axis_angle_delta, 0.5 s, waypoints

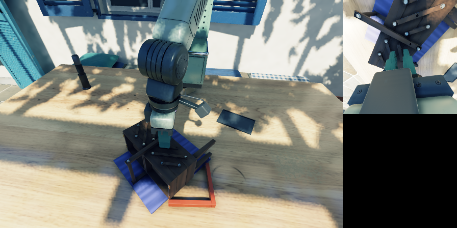R 532 9 153, 0 0 -100, -100 -1 0, 18. Camera 816 61 502, -74 -9 -66, -14 99 1

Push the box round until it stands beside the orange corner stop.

position: 0.0 0.0 0.4; rotation: -0.62 -0.41 0.67 0.3; gripper: 2.6
